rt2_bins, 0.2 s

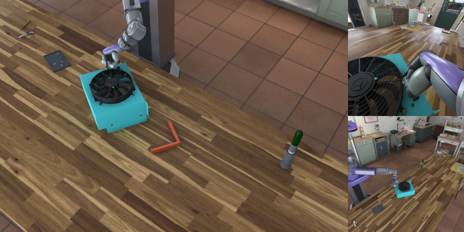R 615 392 155, 47 15 -87, 29 -96 -1, 0, tips 21 45 80, 18 50 119, 6 36 87, -9 31 78, -20 32 71. Base. Camera 1449 1380 1344, -51 -37 -77, -59 81 0

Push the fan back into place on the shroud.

0 127 129 128 128 128 128 255 128 128 128 128 128 128 128 128 128 128 128 128 128 128 128 128 128 128
